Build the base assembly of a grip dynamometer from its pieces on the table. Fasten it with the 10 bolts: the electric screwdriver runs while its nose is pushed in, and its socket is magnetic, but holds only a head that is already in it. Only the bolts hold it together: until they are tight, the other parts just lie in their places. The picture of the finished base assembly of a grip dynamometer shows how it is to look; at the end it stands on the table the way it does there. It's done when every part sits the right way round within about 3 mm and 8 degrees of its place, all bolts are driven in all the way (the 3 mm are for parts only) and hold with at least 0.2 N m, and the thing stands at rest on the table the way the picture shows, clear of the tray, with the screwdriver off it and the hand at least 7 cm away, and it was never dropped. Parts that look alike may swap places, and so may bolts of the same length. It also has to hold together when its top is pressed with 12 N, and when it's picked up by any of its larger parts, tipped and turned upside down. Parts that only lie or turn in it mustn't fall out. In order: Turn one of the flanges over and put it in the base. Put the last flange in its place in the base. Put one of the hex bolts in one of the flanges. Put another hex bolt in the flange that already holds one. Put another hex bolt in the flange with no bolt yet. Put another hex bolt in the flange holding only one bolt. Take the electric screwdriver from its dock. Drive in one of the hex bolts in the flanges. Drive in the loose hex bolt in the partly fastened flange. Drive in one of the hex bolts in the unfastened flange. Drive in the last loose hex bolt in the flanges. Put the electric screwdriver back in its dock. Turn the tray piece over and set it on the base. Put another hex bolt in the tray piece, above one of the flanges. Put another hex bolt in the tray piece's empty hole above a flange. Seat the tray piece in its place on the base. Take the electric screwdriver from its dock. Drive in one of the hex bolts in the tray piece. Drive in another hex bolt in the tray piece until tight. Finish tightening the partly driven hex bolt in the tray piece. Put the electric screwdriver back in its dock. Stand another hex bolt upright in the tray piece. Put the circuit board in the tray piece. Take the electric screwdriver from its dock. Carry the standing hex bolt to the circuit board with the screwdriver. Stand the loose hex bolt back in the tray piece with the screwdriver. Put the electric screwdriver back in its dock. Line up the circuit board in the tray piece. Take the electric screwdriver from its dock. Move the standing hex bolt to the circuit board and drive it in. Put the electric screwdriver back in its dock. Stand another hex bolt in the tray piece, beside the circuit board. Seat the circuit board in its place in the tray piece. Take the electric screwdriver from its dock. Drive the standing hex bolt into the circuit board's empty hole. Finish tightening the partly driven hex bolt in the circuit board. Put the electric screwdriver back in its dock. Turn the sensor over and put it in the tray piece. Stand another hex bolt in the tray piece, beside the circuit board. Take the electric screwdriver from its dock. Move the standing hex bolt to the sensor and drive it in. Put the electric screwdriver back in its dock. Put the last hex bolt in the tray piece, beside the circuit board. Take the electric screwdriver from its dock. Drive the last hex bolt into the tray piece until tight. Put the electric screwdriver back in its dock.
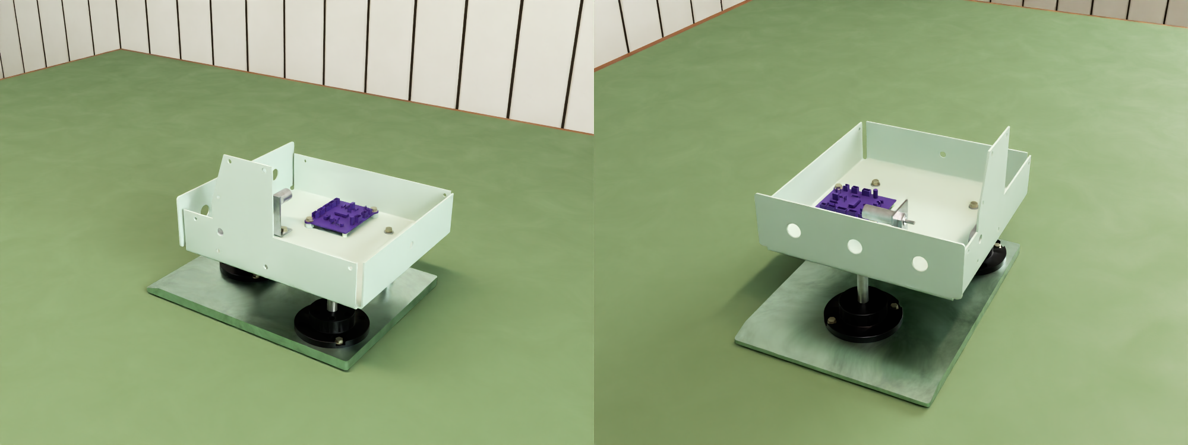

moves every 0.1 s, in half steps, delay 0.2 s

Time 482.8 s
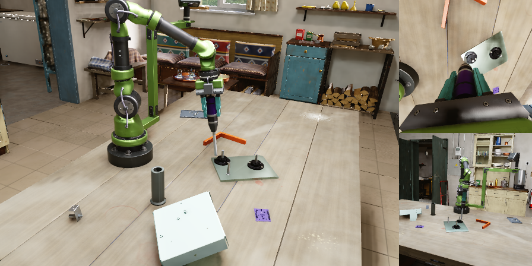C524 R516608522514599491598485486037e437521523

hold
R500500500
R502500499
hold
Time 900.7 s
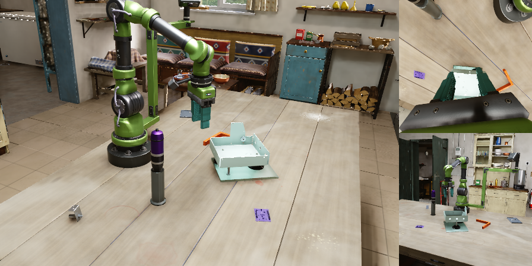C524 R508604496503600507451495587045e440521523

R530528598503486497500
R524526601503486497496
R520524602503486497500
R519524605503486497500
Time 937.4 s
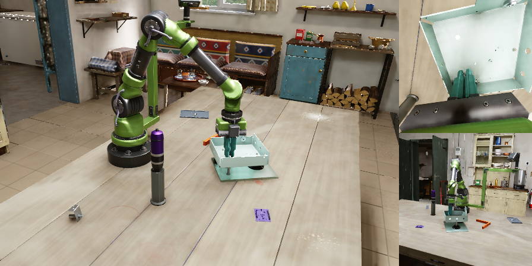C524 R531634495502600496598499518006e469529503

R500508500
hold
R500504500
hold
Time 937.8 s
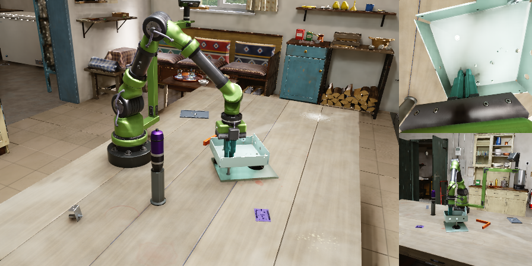C524 R531636495502600496598499518006e470529503

R500506500
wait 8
R497504499
hold
hold
R498504496499502503500
hold
R498504494
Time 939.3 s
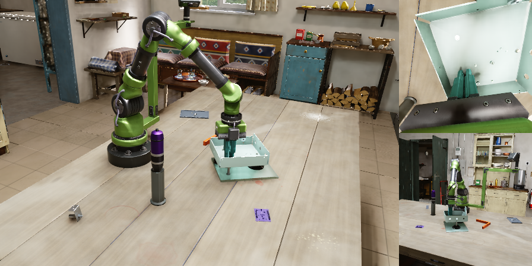C524 R531636495502600496598499518006e470529503

R498504494500500500500
R498504494
R498504494497500499500
R498506496496500500500
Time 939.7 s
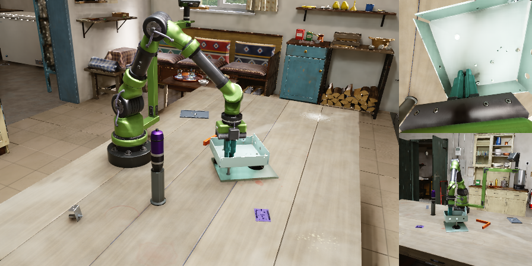C524 R531636495501600496598499518006e470529503

R500504500496500500500
R499502503496500500500
R500500504496500500500
hold
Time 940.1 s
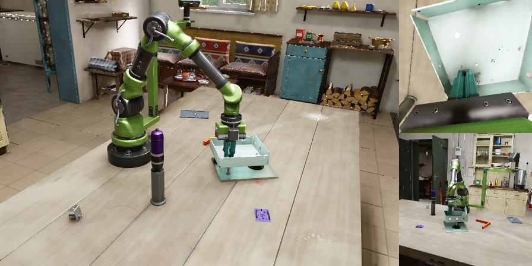C524 R531637494502600493598499518006e471529504

R498500505500500500500
hold
hold
hold
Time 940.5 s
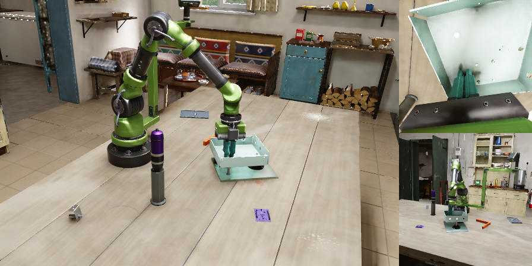C524 R531637494503599490598499518006e471529504

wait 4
R500502504500500500500
R499502503498500501500
R498500501494500501500
R498500501491500500500
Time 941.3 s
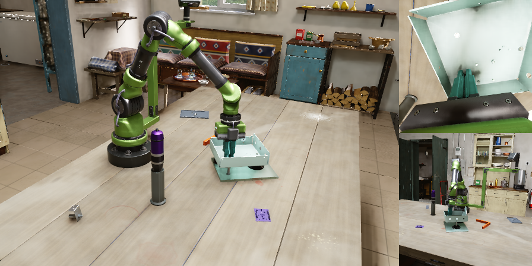C524 R531637494503599489598499518006e471529505

R499500503493500499514
R499500503496500500504
R499494503
R499480503
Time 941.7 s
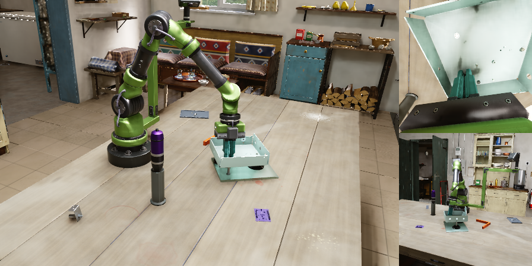C524 R531637494504599484598499518006e471529507

R500472500502500499508
R497472499
R498480501
R500490500
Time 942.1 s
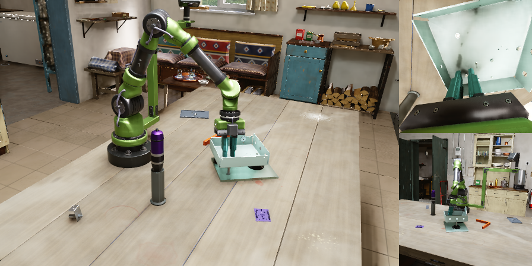C524 R531632495504599484598499518010e468527508

hold
hold
hold
hold
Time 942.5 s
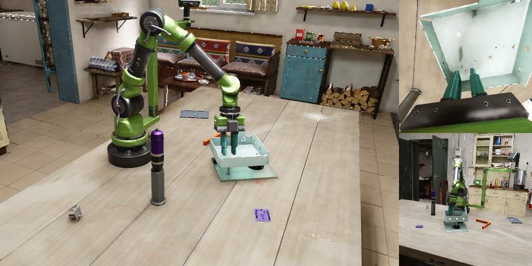C524 R531631495504599484598499518024e467527508

hold
hold
hold
hold
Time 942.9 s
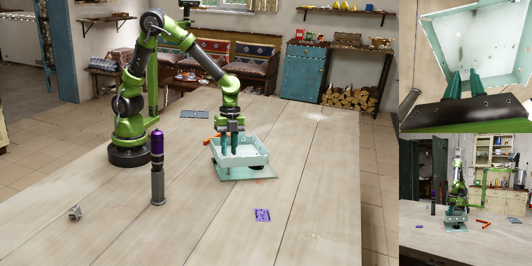C524 R531631495504599484598499518024e467527508

hold
hold
hold
hold
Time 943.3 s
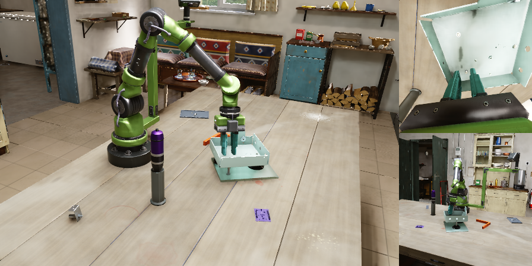C524 R531631495504599484598499518024e467527508

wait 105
R500498500500500500505
R503482497
R509466490500502500513
R520466465503504501500
R533474440507508501512
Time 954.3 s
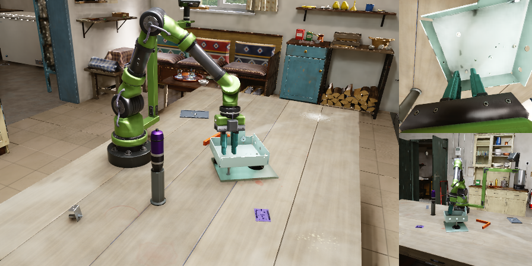C524 R531628494504599484598499518035e466526509

R542480421509510500500
R543484414506510499510e530528448
R542490410506512499500
R543496407508512499506
